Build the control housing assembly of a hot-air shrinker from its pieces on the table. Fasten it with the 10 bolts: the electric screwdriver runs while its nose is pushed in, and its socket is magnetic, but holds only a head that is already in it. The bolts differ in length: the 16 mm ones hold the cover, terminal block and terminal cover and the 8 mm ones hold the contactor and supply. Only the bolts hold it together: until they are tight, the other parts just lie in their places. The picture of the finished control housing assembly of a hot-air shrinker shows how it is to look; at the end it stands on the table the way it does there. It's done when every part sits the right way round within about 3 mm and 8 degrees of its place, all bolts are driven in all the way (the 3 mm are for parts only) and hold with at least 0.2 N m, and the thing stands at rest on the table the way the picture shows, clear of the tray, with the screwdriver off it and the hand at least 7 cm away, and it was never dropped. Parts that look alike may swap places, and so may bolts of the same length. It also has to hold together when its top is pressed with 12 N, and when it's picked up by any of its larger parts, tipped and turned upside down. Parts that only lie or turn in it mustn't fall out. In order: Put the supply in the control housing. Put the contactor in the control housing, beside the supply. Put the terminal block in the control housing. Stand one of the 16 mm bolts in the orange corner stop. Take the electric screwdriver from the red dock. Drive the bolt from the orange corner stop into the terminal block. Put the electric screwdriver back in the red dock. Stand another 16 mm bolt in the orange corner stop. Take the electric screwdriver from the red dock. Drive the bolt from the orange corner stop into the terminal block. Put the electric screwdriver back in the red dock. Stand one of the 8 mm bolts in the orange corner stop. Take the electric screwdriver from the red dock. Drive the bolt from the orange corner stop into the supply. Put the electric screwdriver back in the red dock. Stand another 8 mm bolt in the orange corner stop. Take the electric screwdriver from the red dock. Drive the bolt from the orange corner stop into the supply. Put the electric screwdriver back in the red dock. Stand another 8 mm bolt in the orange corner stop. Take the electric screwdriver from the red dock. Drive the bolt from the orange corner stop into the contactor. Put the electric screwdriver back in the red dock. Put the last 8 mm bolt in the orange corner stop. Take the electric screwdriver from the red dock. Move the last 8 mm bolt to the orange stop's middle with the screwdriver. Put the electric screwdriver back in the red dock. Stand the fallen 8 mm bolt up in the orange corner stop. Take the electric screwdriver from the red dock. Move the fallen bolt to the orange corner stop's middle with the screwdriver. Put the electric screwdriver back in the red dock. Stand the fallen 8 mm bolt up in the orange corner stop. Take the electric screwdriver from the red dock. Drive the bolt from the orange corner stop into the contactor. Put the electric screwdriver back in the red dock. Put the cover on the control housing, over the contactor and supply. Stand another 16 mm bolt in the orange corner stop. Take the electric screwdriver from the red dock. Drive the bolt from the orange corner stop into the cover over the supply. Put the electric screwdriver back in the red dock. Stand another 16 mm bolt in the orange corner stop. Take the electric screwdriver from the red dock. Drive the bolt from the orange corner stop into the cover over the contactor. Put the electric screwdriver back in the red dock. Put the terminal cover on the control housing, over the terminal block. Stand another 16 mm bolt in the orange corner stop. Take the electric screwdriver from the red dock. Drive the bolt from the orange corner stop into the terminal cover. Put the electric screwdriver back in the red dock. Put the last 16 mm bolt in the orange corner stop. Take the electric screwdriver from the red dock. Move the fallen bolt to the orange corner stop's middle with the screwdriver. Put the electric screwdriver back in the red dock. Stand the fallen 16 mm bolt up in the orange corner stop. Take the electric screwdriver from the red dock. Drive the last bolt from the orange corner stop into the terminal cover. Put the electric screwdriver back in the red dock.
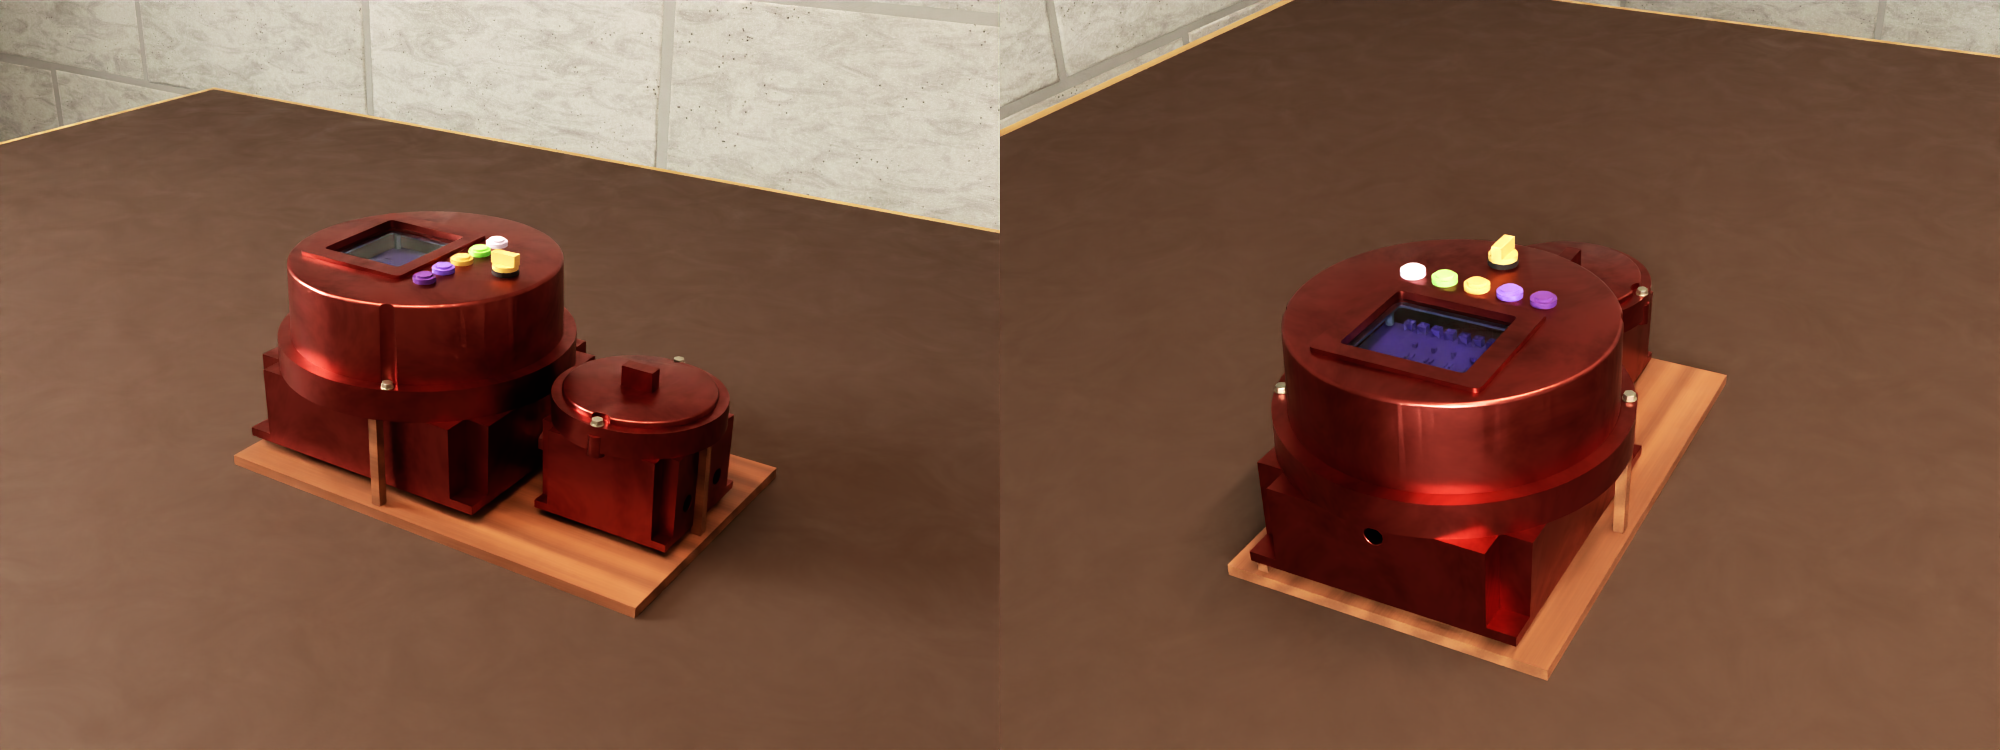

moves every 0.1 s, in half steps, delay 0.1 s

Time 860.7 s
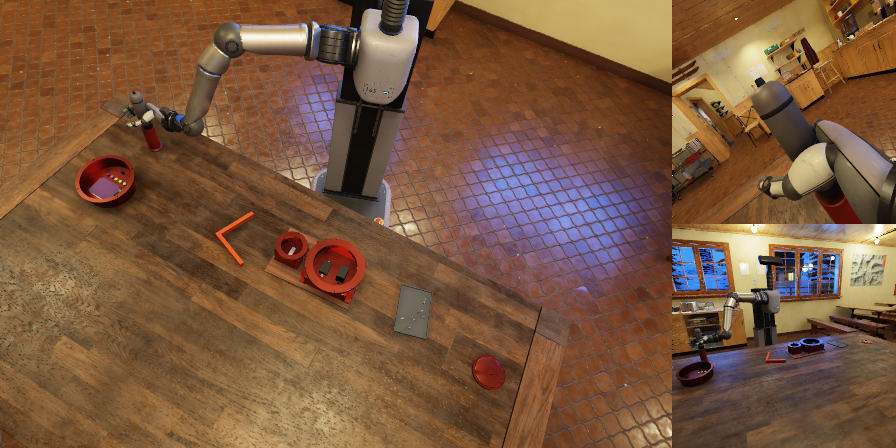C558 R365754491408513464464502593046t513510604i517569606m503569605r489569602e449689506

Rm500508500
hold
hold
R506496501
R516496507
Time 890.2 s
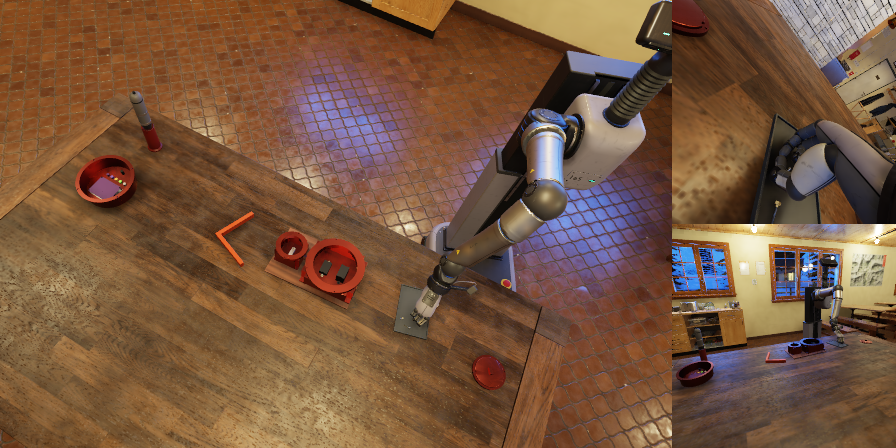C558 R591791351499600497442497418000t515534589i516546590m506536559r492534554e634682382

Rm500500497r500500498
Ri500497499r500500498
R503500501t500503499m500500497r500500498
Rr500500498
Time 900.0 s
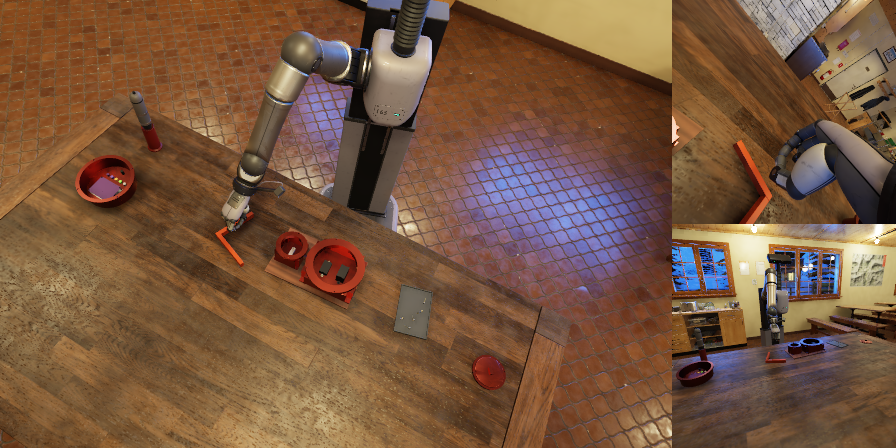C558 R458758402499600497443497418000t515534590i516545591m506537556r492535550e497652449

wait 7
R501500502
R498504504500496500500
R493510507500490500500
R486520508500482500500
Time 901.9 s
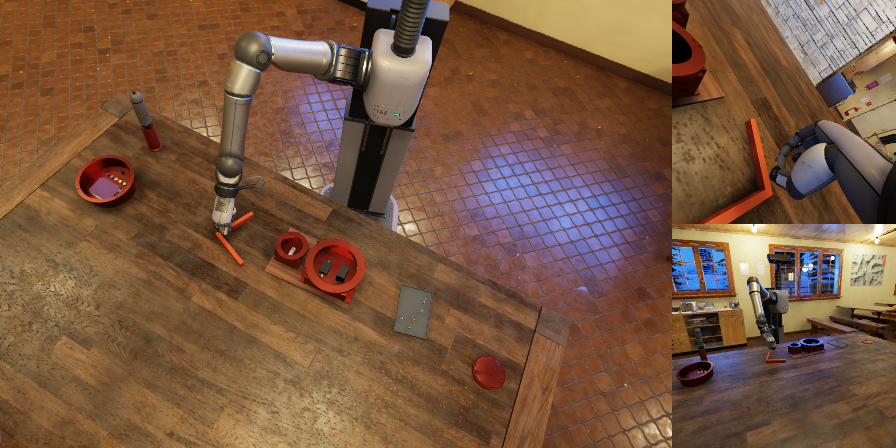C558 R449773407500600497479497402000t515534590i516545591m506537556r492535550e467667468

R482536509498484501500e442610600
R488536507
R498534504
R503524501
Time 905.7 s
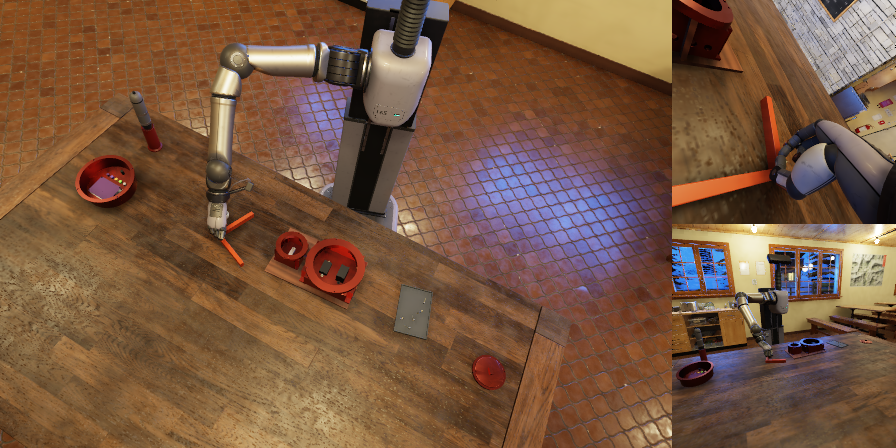C558 R444784410500600496492496400000t515534590i516545591m506537556r492535550e455691487

R499508503
R503508501
R502506499
R502504499
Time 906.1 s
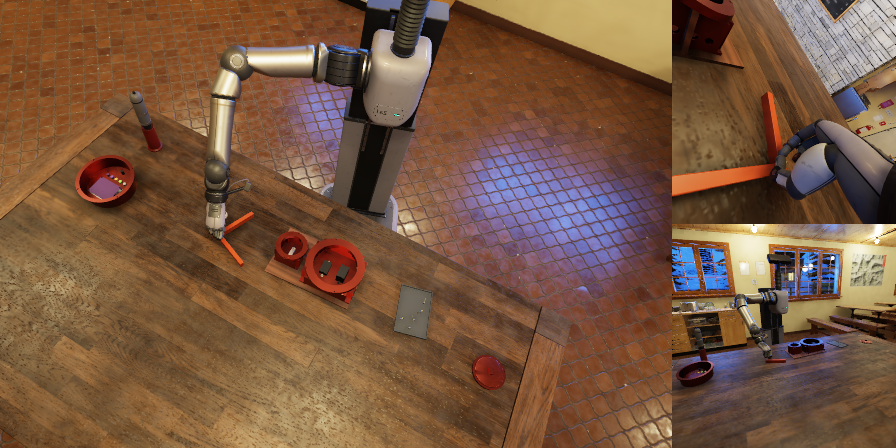C558 R443786410500600496492497400000t515534590i516545591m506537556r492535550e455693489

hold
R503502501
R503502501
R503504501
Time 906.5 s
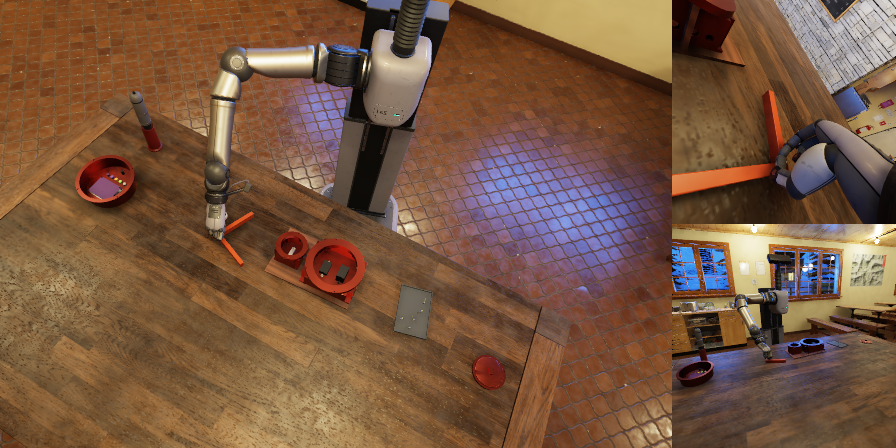C558 R442787410500600496492496400000t515534590i516545591m506537556r492535550e455694488

hold
R503498501
hold
hold
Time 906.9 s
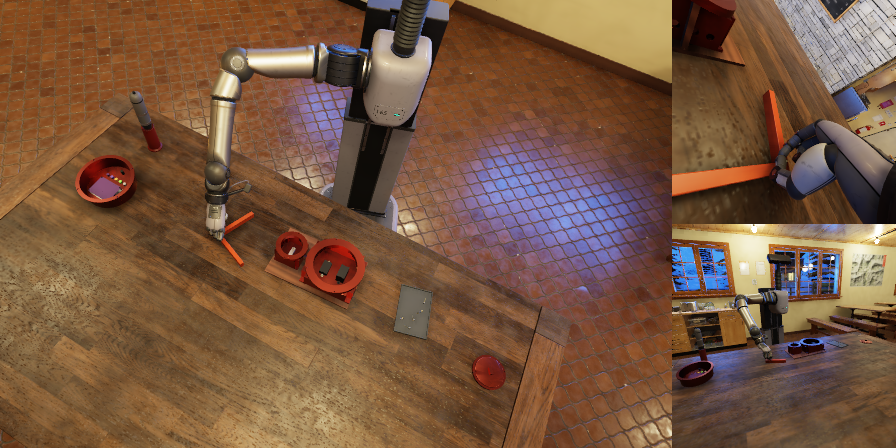C558 R442787410500600496492496400000t515534590i516545591m506537556r492535550e455694488

hold
hold
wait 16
Rt500501499
Rt500501500i500499500
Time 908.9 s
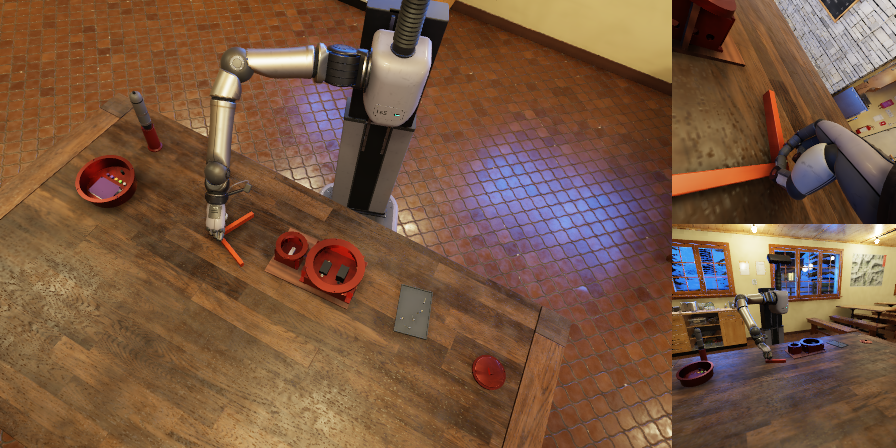C558 R442787410500600496492496400000t515534590i516545591m506537556r492535550e455694488

Rt500499500i500501500
hold
hold
hold
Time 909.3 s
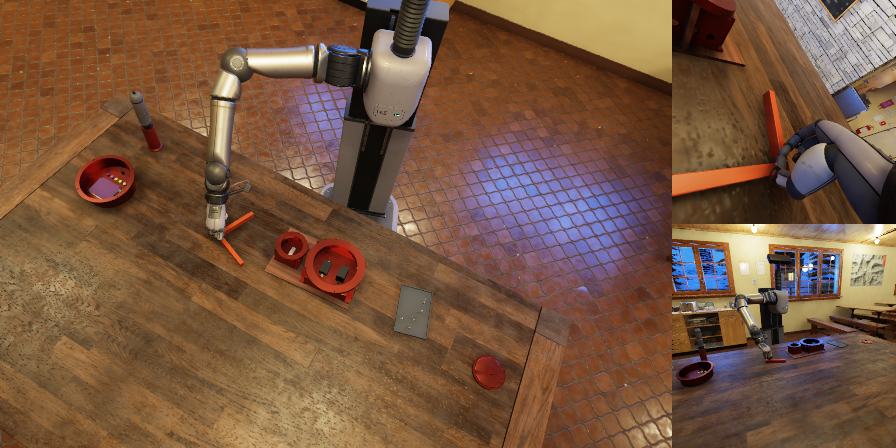C558 R442787410500600496492496400000t515534590i516546591m506537556r492535550e455694488

hold
hold
R504498500
Rt500499500
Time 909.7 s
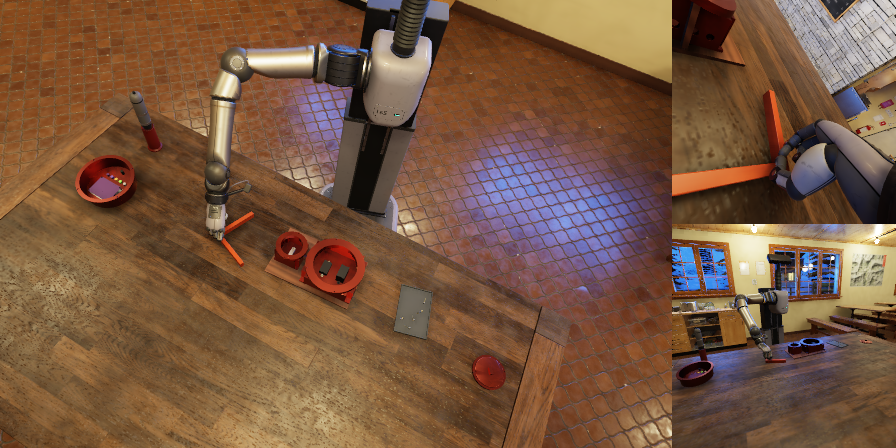C558 R442787410500600496492496400000t515534590i516546591m506537556r492535550e455694488

R506498501
R506498501
hold
Rm500500501r500500501
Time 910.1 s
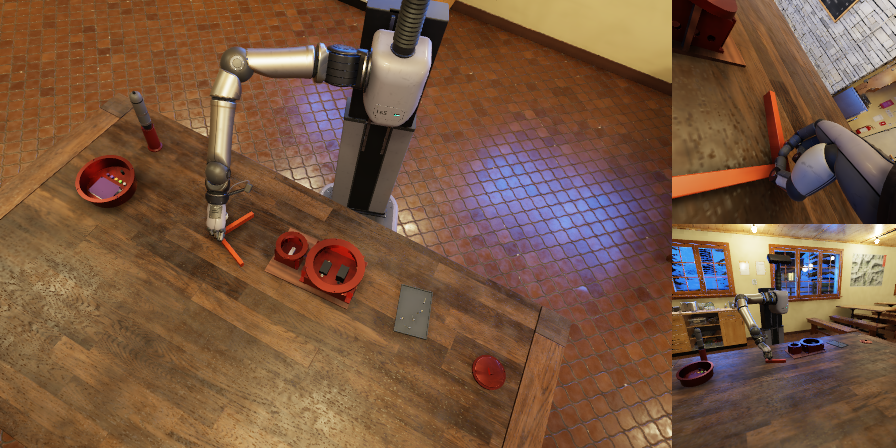C558 R443787410500600496492496400000t514533590i516546591m506537556r492535550e455694488

R504498500m500500502r500499502
hold
hold
hold
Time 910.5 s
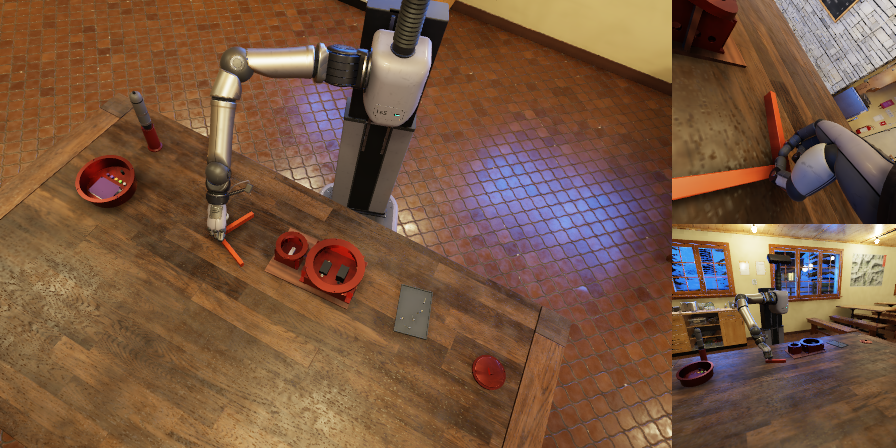C558 R443787410500600496492496400000t514533590i516546591m506537558r492534551e455693487

Rt500499501m499499504r500500504
Ri500501501
Rt500502501i500498501
Rt500504500i500496500
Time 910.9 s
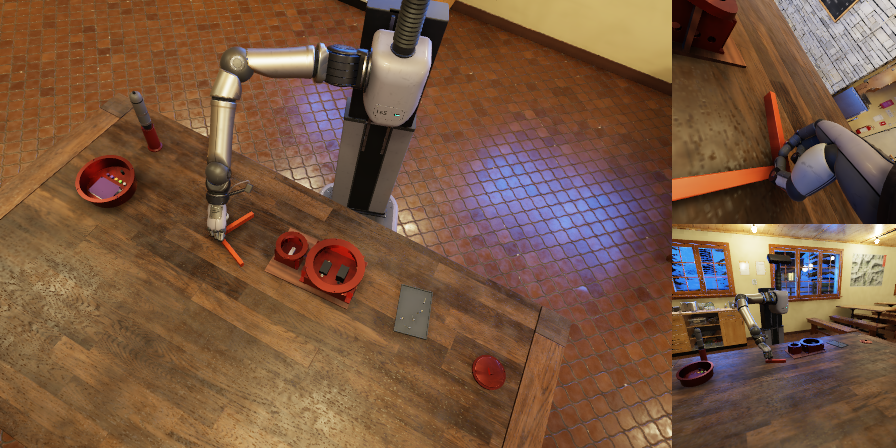C558 R443787410500600496492496400000t514533590i516547591m505536561r492534555e455693487

Rt500504500
Rt500502499i500498499r500500499
Rm500500498r500500498
Rt500502499i500497499r500500497
hold
Rt500501499i500499499r500500499
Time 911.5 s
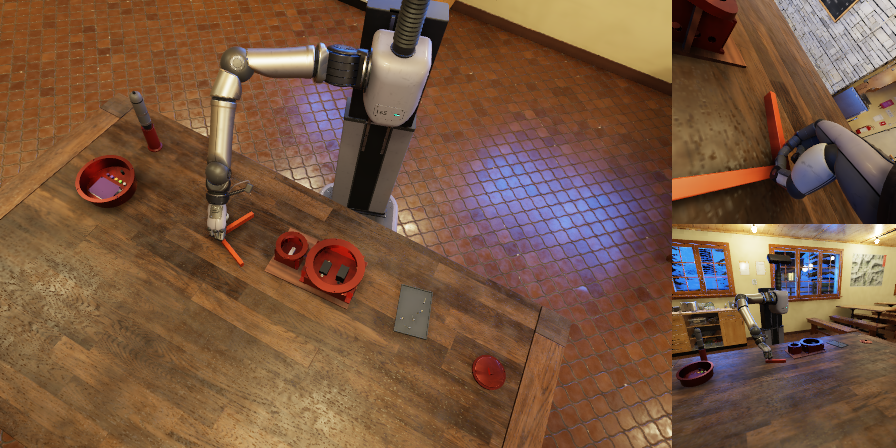C558 R443787410500600496492496400000t515535590i516544592m505536560r492534553e455693487

Rt500498500i500502500m500500501r500500502
Rt500497500i500504500m500500502r500500503
Rt500497500
hold
Rt500496500i499504500m500501501
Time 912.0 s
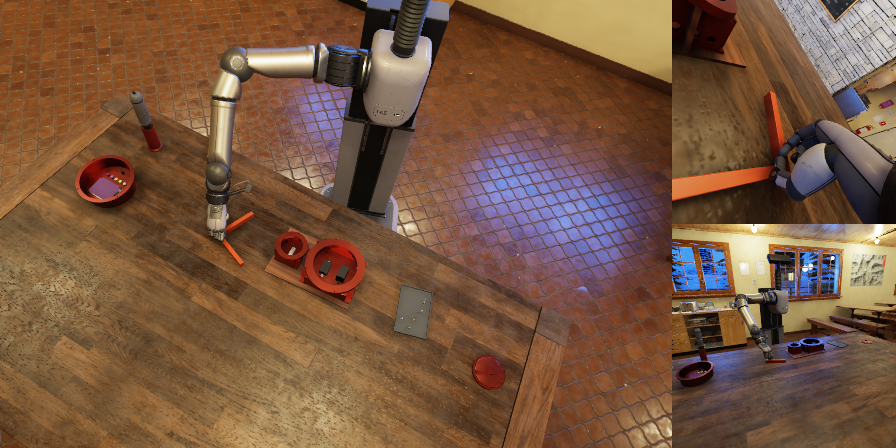C558 R443787410500600496492496400000t515532590i516547592m505536562r492534555e455693487

Rt500496501i499504500
Rt500496501
Rt500497501
Rt500496501
Rt500496501
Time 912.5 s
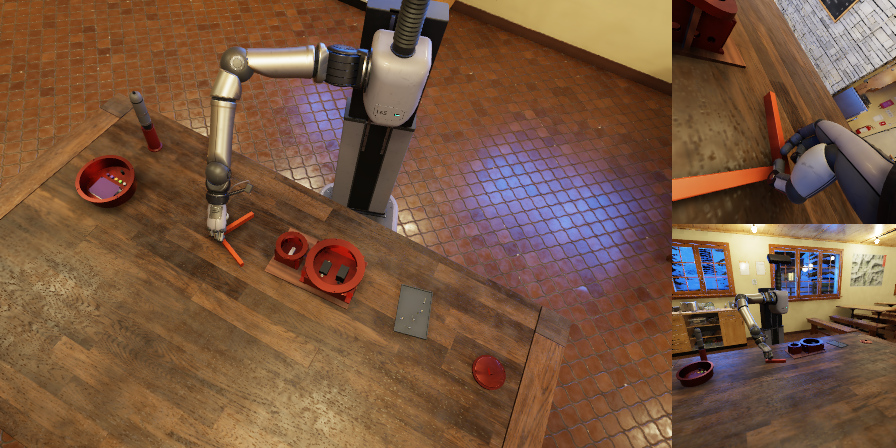C558 R443787410500600496492496400003t515528590i515551592m505537562r492534555e455693487

Rt500496501
R503494501
R504486502
R501478502
R498472501t500502500
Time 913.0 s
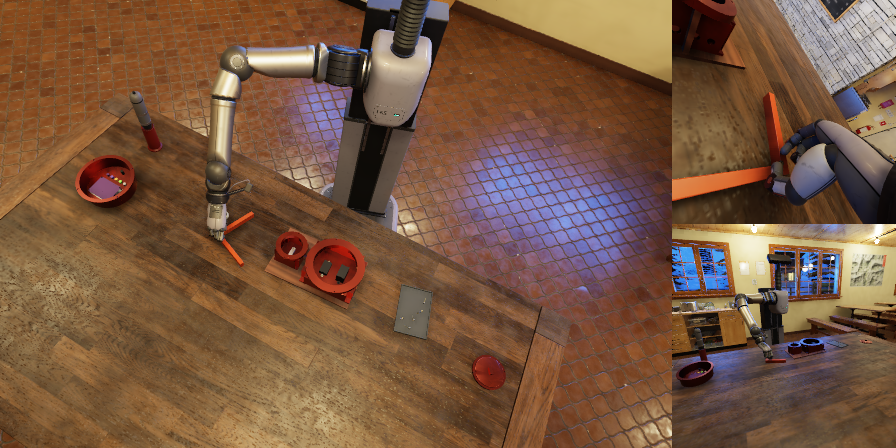C558 R443786410500600496492496400006t514525591i515551592m505537562r492534555e455693488

R497472502
R494474501
R497482502
hold
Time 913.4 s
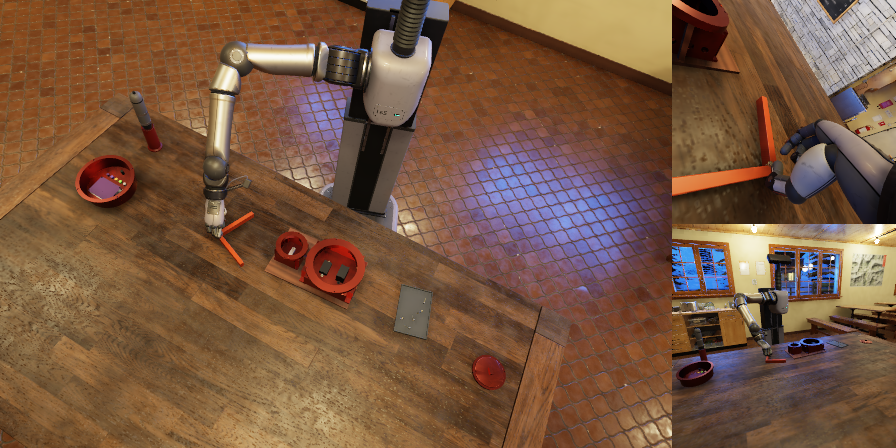C558 R442781410500600496492496400005t515527591i515551592m505537562r492534555e455691491

hold
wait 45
Rt500497504i499505506m500500504r500499501
Rt500486511i499517512m499502518r500498513
Rt500475514i501529513m498521537r499509534
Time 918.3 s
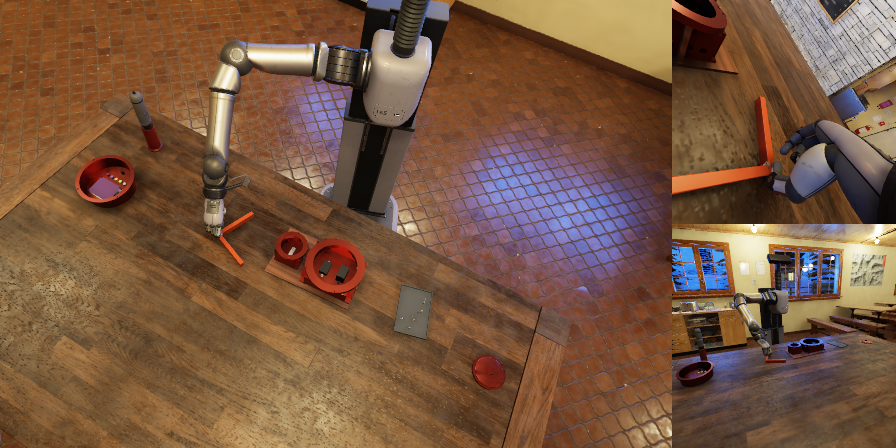C558 R442781410500600496492496400007t515525593i514554595m505537565r492533556e455691492

Rt499468508i503531506m499548537r498542545
Rt499475502i501521500m499550523r498556533
Rt498486498i503509498m500529507r499547512
Rm500514500
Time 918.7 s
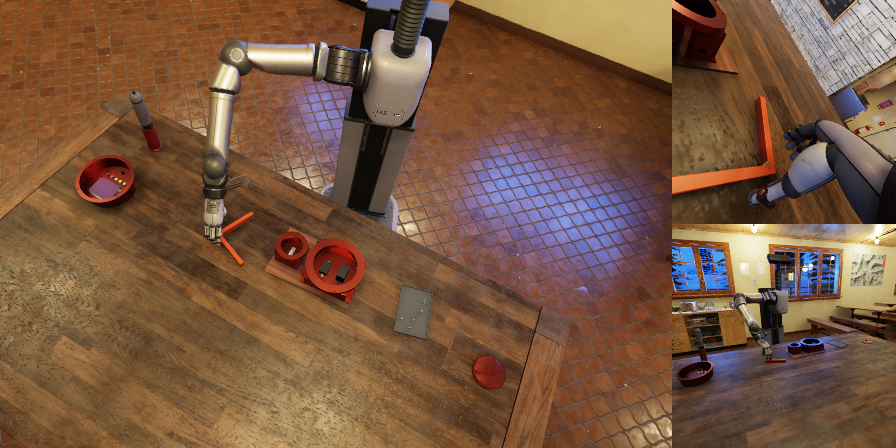C558 R442781410500600496492496400079t514493604i516588604m503582606r490576604e455691492

Ri502501500r500508498
hold
Rt500499500
hold
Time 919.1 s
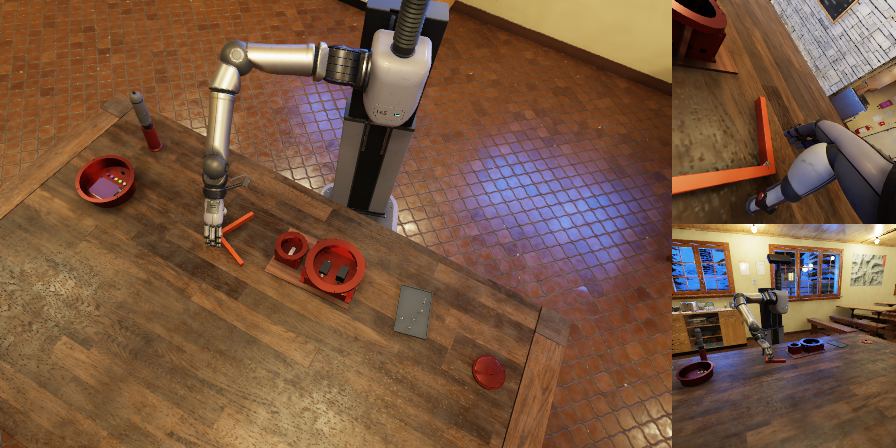C558 R442781410500600496492496400081t512490603i518590604m503589606r489590602e455691492

hold
hold
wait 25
R499496503498502501500
R496494509496506500500
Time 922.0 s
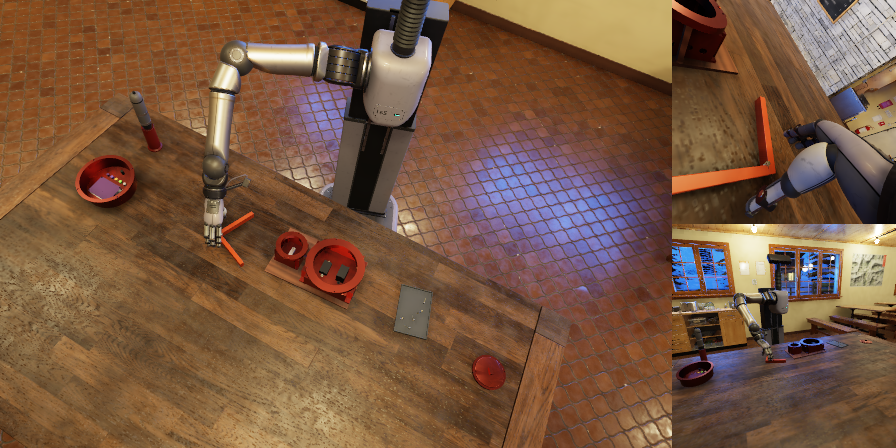C558 R442781410500600496492496400081t512489603i518589604m503590606r489590602e455691492

R492492517492510498500t500501500i500499500m500499499r500499500e498492520
R488490531487516494500e499484529
R480486543481522493500t500501501m500499500e501474532
R475486555479528492500e503468536
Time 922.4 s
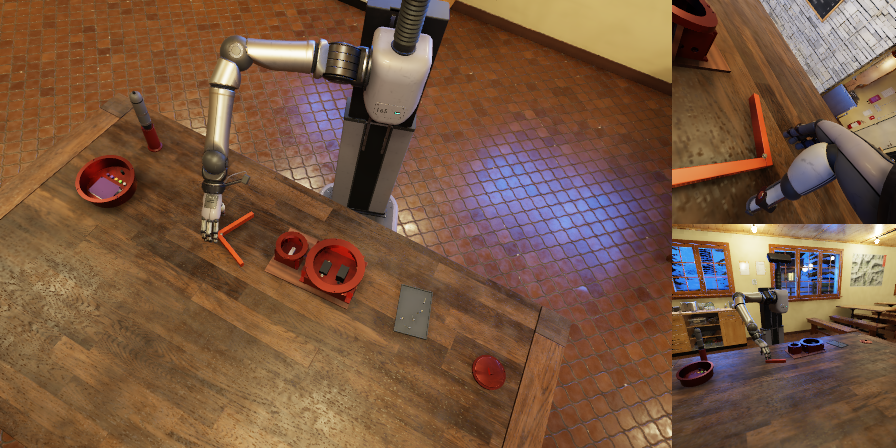C558 R440779414502600490485491402081t513490603i518588604m503588605r489589602e454690494

R471486560476532491500t500501501i500499501m500499501r500499500e508458524
R472486565475534490500m500499500e512452504
R468484567473534491500i500497501r500498500e518448487
R468482569473534491500t500502501i500498501m500499500r500499500e520450478
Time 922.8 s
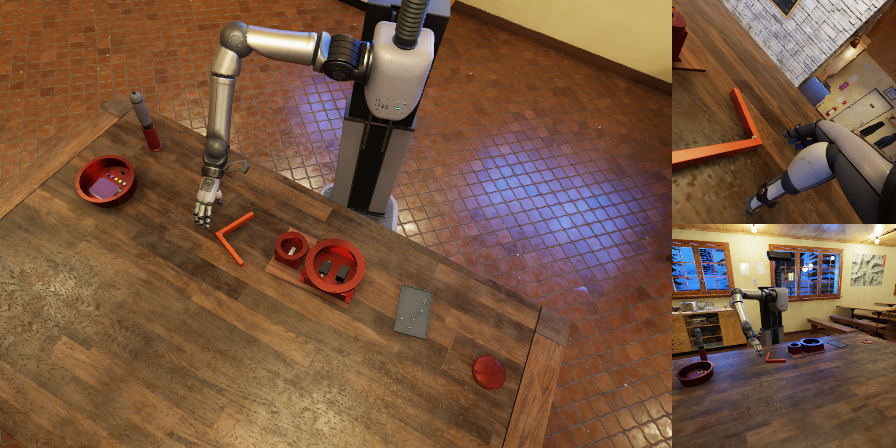C558 R435777424504597474466477409081t513491604i518588605m503588605r489588602e454683499

R471482567475534490500r500499500e516462476
R474484568475534490500t500507502i500497501m500498500r500499500e510474475
R474486568475534490500t500512502i500493501m500496500r500498500e506484475
R472486569473532491500t500516503i500491502m500495501e504494476
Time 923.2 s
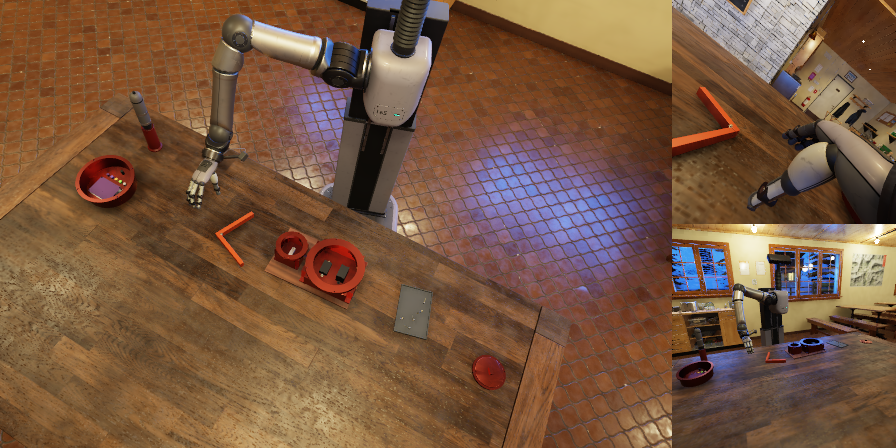C558 R430774435502591458446466423077t513495605i518584606m503586605r490586602e457675495

R471484567473532491500t500511502e502502480
R471484563473532491500t500492498i500505499m500501500r500499500e499508487
R469484559472534489500m500501500r500498500
R466486559472534489500t500496499i500502499m500500499r500499500
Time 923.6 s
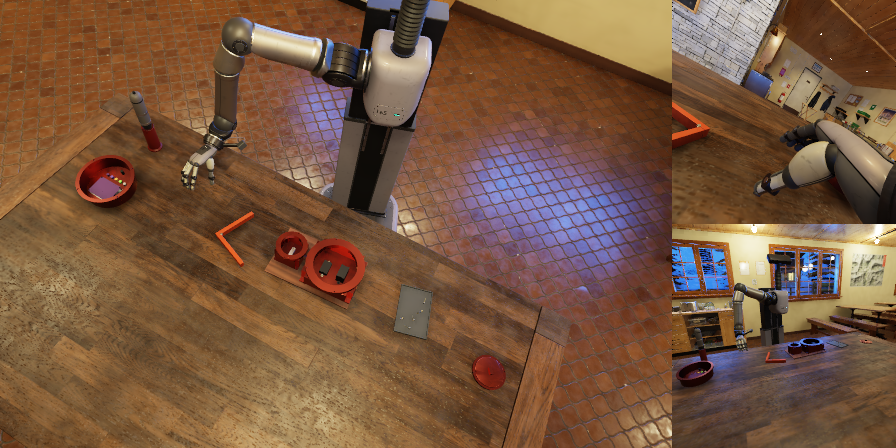C558 R425771447497582443430458443067t513502606i518580607m504583606r490585602e458674491

R465488557473534491500t500509501i500494501m500496500r500498500
R467488556473532491500t500520502i499489502m500494500r500499500
R468488555475532490500t500513501i500493501m500495500r500498500e495518508
R469486557475532490500t500508500i500495500r500499500
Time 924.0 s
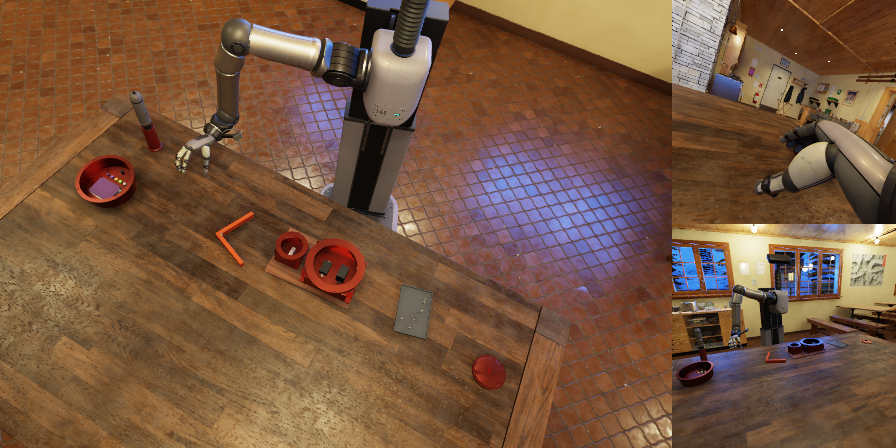C558 R418768457489572431418455466054t513510607i517575608m504579606r490583602e457677494

R469484557473534491500t500500499i500499499r500499500
R474484556473534491500t500502499i500499499m500498500r500499500e497514502
R476486560473534491500t500484498i500509498m500503500
R478488563473534491500
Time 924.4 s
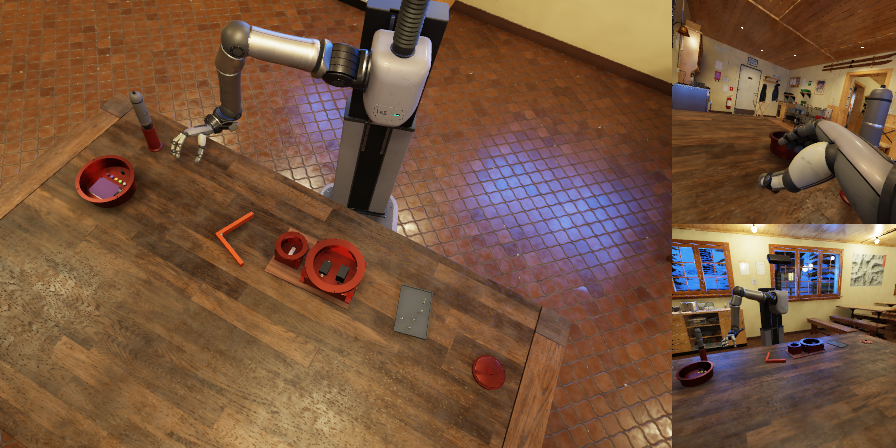C558 R412766467478561424410456491047t513514606i517572607m504577606r490582602e456679495

R478486563472534489500i500507499
R476486564472534489500
R476486564473532491500
R475486562473532491500
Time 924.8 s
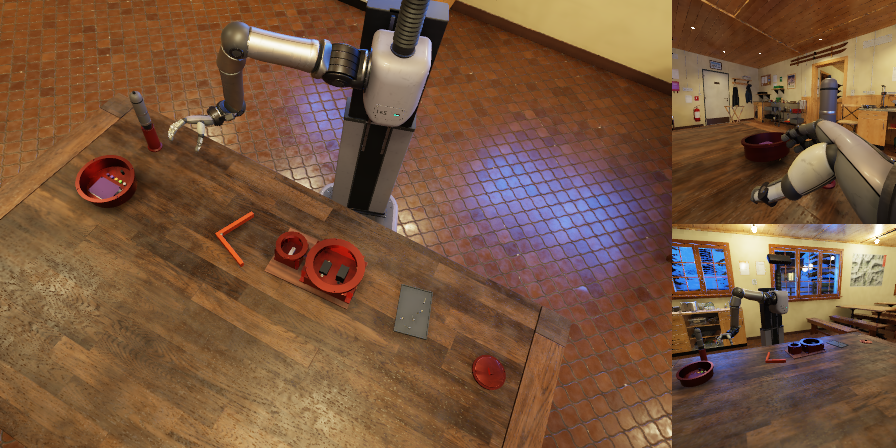C558 R408763479465549420409463518069t513499605i518581605m504580606r490581602e456681496

R475484558473534491500e498506497
R471484556473534491500
R466484552475534490500
R460484549475534490500
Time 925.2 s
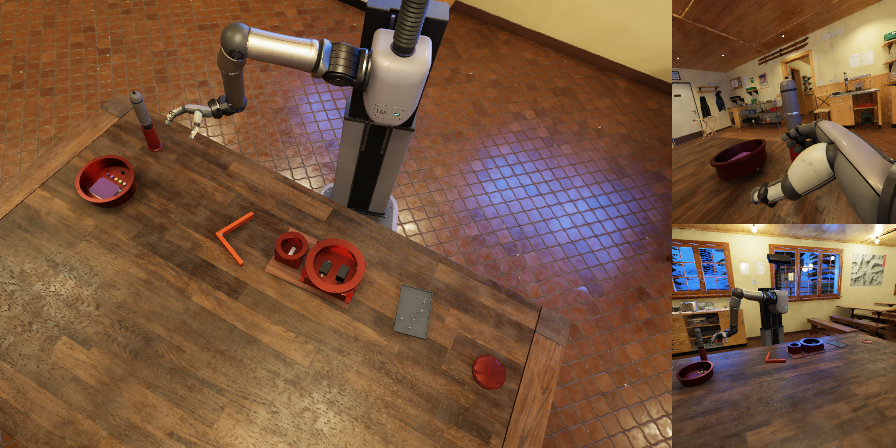C558 R402760490451538421413473541069t513498605i518581605m504580606r490581602e455682497

R454484543473534491500
R448484537473534491500
R445484532473532491500e502496492
R446486527478530490500
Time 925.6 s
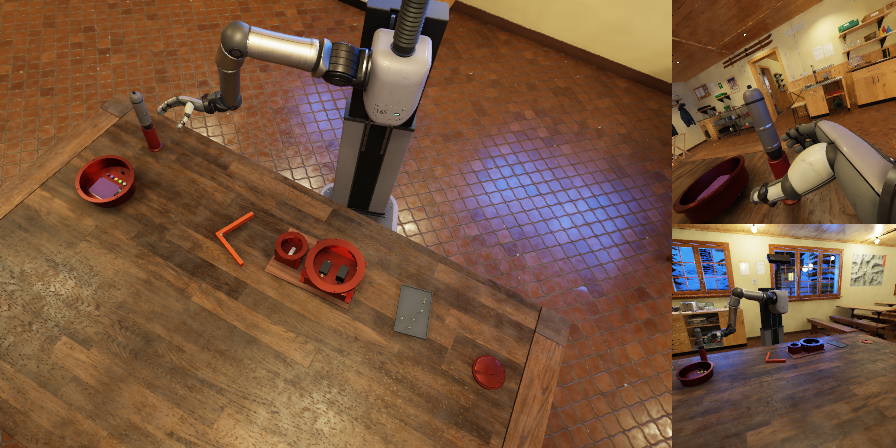C558 R393757498437528427423487562069t513498605i518581605m504580606r490581602e455681497

R452488521480526491500
R465490515485520495500
R477494509491514496500
hold
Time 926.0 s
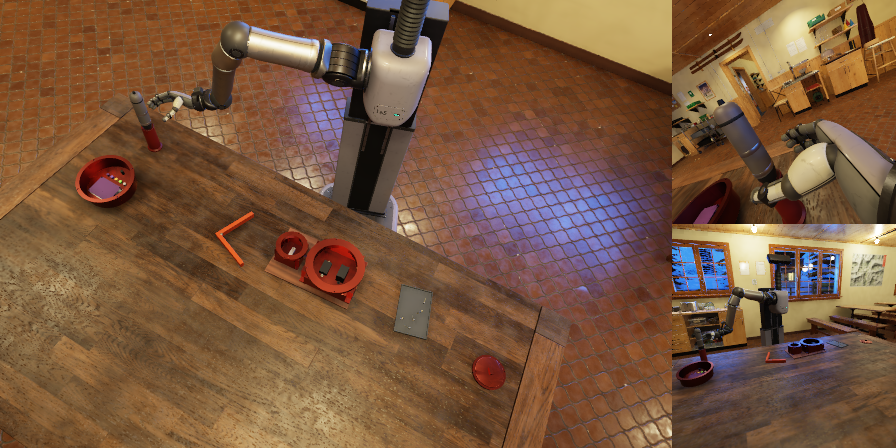C558 R385755502428523434432498574069t513498605i518581605m504580606r490581602e456681496

hold
R502498499500500500500
hold
hold
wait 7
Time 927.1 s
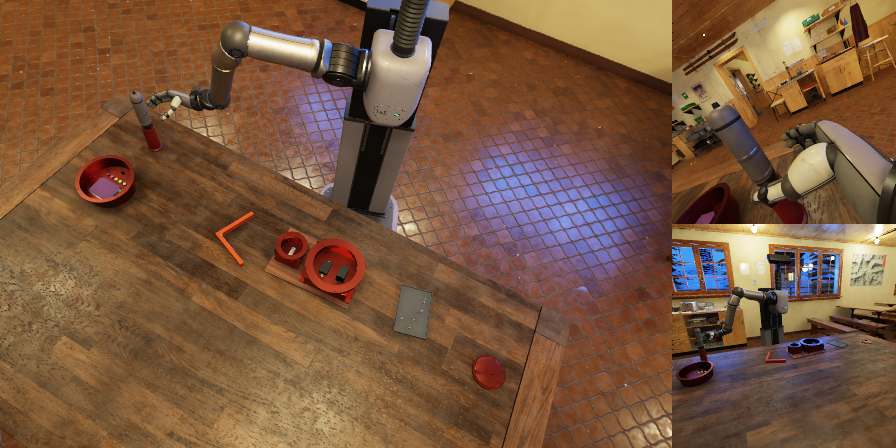C558 R384755503427523435434500575069t513498605i518581605m504580606r490581602e456680496

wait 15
R498498497
R490498487
R476496477
R464496466499500498500
R459496460
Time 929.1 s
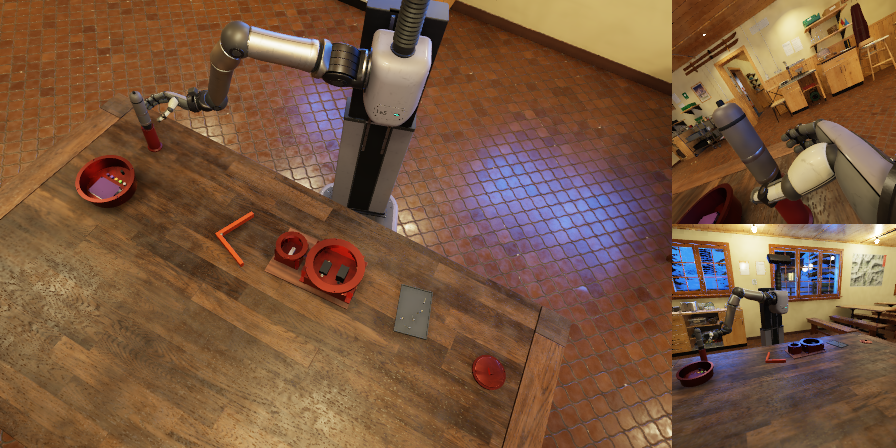C558 R381755500427523435434500575069t513498605i518581605m504580606r490581602e456681496

R460496459
R463496459
R466496460
R469498465
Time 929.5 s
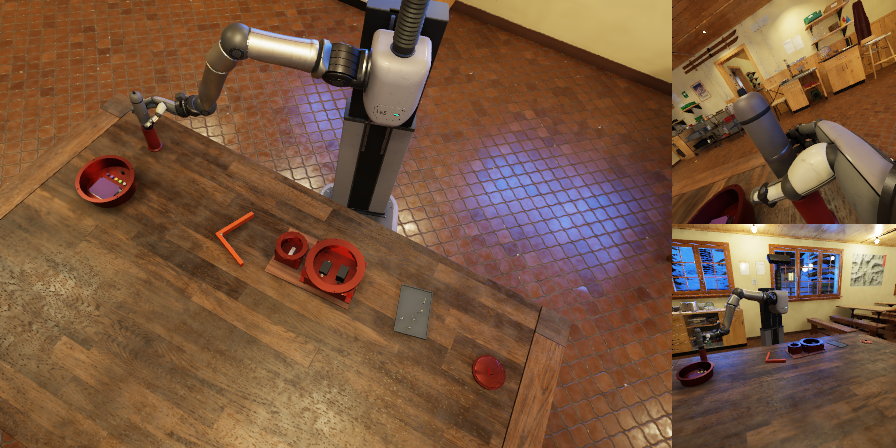C558 R373755493427523435434501575069t513498605i518581605m504580606r490581602e455682496

R472500470
R478498480
R488498489
hold
